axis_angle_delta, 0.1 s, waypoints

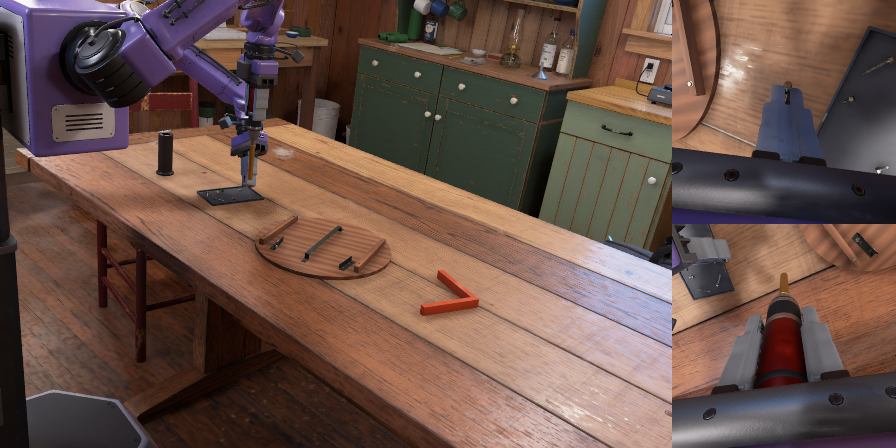R 471 -57 268, 0 0 -100, -13 -99 0, 31. L 529 33 65, -27 -50 -82, -11 86 -49, 2. Base. Camera -372 -1288 639, 62 68 -38, 76 -63 12

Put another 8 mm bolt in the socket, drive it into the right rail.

right position: 0.0 0.0 0.1; rotation: 0.10 -0.16 0.98 0.4; gripper: 0.0
left position: -1.2 -1.9 0.4; rotation: -0.16 0.78 0.60 24.5; gripper: 0.4
base: 0.0 0.0 0.0
